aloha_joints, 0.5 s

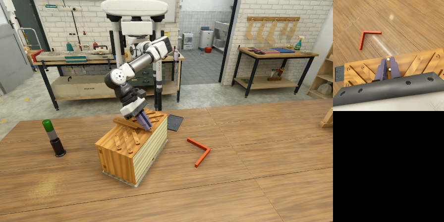R joints -25 105 107 72 -77 -88 -106, 918 12 957, 28 49 -83, 86 -51 0, 12. Torso joints 628. Base. Camera 1471 -6 1380, -83 14 -54, 16 99 2
[-0.445, 1.840, 1.859, 1.259, -1.336, -1.542, -1.844, 0.11, 0.628, 0.000, 0.000, 0.000]

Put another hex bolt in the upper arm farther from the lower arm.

[-0.546, 1.905, 1.802, 1.379, -1.381, -1.572, -1.853, 0.11, 0.632, 0.000, 0.000, 0.000]
